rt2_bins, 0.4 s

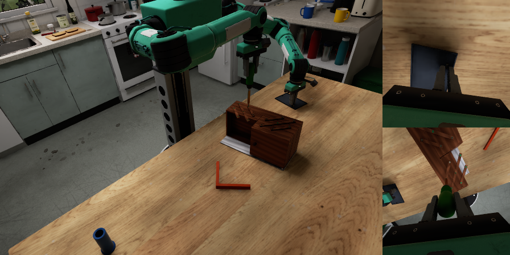R 448 4 1098, 1 0 -100, -20 -98 0, 34. L 469 365 787, 0 0 -100, -15 -99 0, 7. Base. Camera 1002 -740 1544, -63 47 -61, 65 75 -10

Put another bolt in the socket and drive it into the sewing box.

0 128 128 122 128 128 128 254 127 128 120 128 128 128 255 128 128 128
